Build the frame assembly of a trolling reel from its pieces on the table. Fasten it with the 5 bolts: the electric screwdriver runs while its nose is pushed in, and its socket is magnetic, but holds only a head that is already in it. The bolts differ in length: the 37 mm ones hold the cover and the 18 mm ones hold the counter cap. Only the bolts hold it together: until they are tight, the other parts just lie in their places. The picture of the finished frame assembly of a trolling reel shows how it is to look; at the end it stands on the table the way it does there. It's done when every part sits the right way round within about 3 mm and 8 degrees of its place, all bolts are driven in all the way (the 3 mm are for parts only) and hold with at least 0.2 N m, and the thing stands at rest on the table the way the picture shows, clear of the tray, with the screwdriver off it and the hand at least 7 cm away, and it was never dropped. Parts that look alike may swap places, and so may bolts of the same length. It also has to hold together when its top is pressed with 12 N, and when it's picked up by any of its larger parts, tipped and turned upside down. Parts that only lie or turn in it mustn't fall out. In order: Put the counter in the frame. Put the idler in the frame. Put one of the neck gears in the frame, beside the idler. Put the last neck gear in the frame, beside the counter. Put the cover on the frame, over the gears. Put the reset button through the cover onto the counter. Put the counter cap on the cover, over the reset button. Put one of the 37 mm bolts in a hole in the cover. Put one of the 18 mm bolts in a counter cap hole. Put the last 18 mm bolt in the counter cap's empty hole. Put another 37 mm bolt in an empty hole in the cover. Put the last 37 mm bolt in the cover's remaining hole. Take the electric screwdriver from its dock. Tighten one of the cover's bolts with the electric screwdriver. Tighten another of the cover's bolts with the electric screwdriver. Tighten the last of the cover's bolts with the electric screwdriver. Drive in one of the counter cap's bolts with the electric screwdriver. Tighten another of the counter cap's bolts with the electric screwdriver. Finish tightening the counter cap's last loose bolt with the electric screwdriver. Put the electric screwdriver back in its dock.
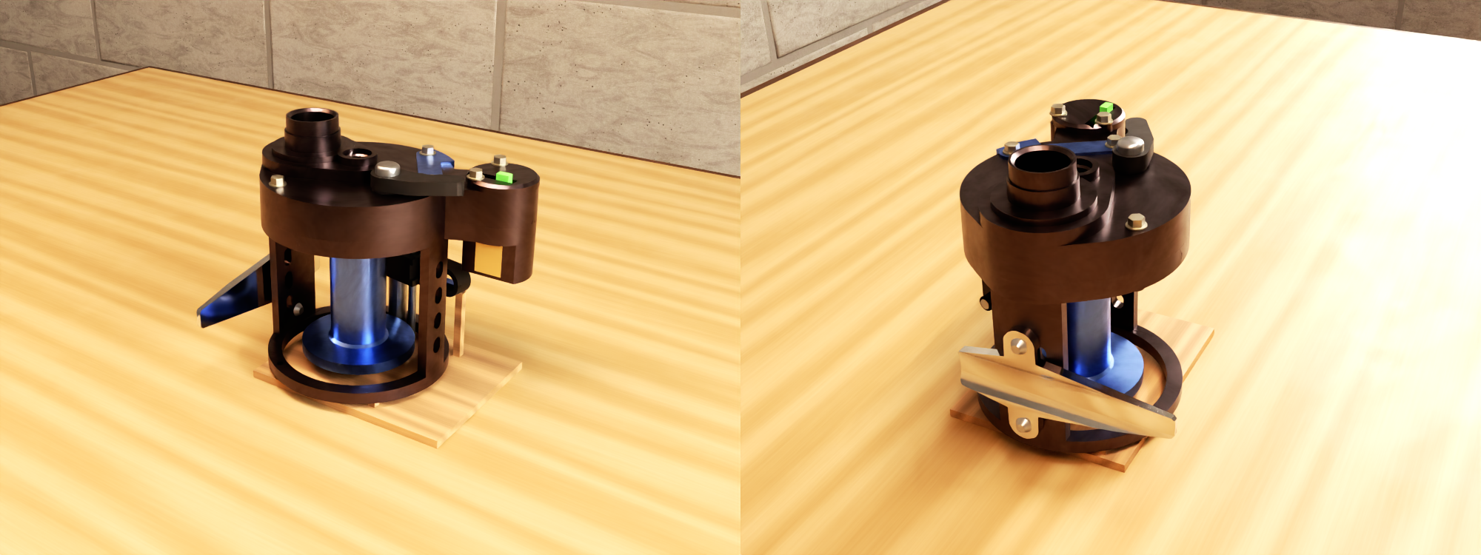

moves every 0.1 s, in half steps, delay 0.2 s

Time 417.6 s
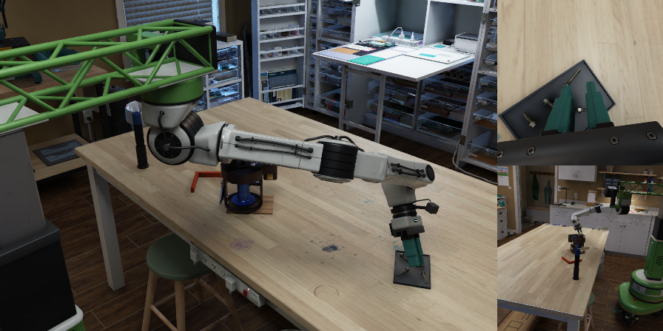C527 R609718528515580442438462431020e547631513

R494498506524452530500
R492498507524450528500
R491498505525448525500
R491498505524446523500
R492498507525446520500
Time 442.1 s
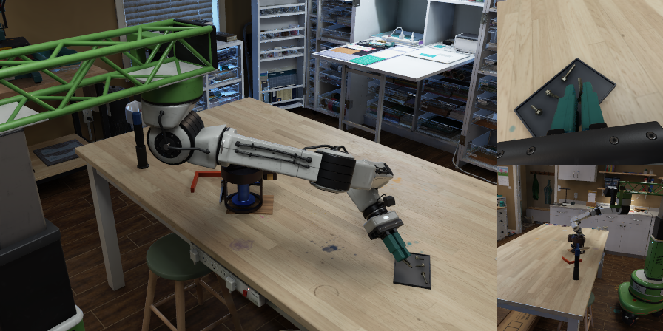C527 R601715534541556428417489445011e546637515

R437454555491462550500
R434454559491460550500
R435456561493458550500e506440519
R435456561493458550500
R436454563495456549500e504444523
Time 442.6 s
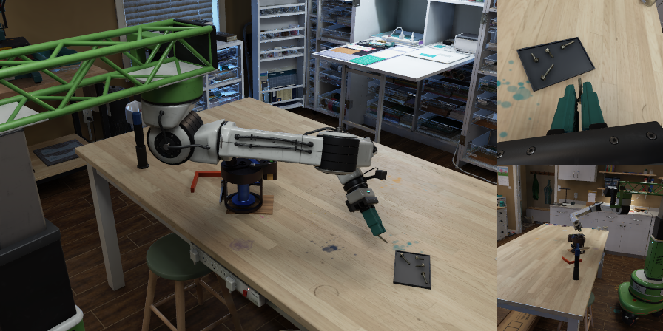C527 R586704548536568436451456425011e547626514

R436456563497454548500e501442527
R438456562497452545500
R437460560496450543500
R435458561498450542500
R436454563499448539500
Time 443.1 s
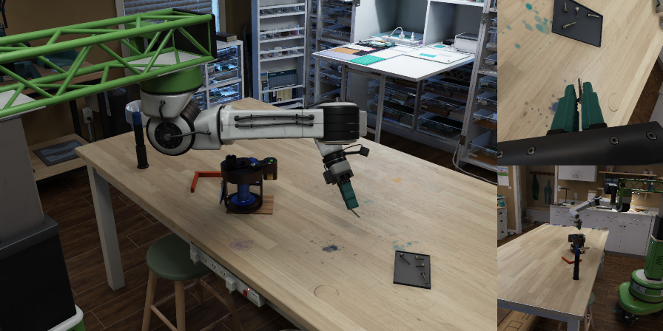C527 R569692564530579447506443418011e548610520

R436456563498448538500
R436456563500446537500
R436454563501446536500
R437454564501444536500e493488524
R438456566502444533500
